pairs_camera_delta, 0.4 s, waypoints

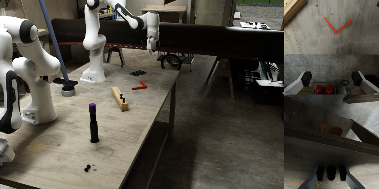R -664 311 1093, -1 78 63, -100 -1 -1, 31. L 76 -321 1818, -1 92 40, 29 -38 88, 80. Camera 1511, 2 -92 -40

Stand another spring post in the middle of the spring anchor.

R: position x=+0 y=+0 z=+0 rotation rx=-0.3 ry=-0.6 rz=+0.5 grip=-31
